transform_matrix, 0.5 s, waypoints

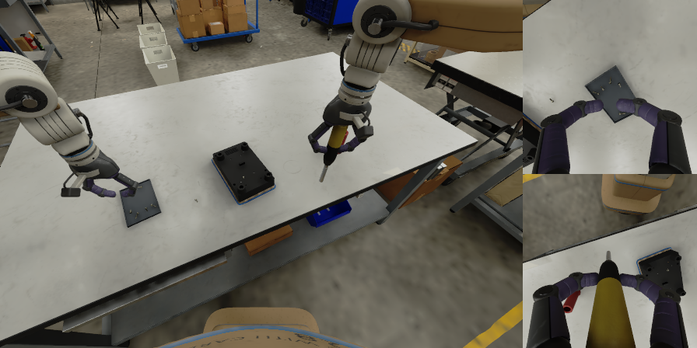R 473 -167 208, 1 4 -100, -9 100 4, 23, tips 0 -21 129, 0 19 130. L 412 370 107, 0 0 -100, -1 100 0, 17, tips 0 17 130, 0 -16 131. Base. Head 0 50. Camera 102 2 571, 64 0 -77, 0 -100 0
right matrix: -0.996 -0.087 0.006 0.473 -0.086 0.996 0.037 -0.167 -0.009 0.036 -0.999 0.208; gripper: 0.023; thumb: 0.000 -0.021 0.129; index: 0.000 0.019 0.130
left matrix: -1.000 -0.010 -0.002 0.412 -0.010 1.000 0.003 0.370 0.002 0.003 -1.000 0.107; gripper: 0.017; thumb: 0.000 0.017 0.130; index: 0.000 -0.016 0.131
base: 0.000 0.000 0.000
head: 0.001 0.873

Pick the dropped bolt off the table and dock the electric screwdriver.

right matrix: -0.996 0.069 0.058 0.446 0.090 0.819 0.566 -0.145 -0.008 0.569 -0.822 0.210; gripper: 0.008; thumb: 0.000 -0.002 0.118; index: 0.000 -0.010 0.111
left matrix: -0.830 -0.557 0.000 0.454 -0.557 0.830 0.006 0.240 -0.003 0.005 -1.000 0.073; gripper: 0.016
